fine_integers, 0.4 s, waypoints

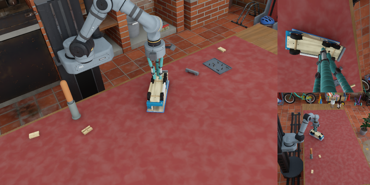R 456 294 110, -3 1 -100, -94 -33 3, 20. Base. Camera 1421 -242 906, -72 31 -63, 48 87 -13
45555,29402,10990,25579,-18108,-544,2006,0,0,0

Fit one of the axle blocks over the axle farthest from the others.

46225,22703,13916,28208,-15628,-1849,2504,-2,-6,-1
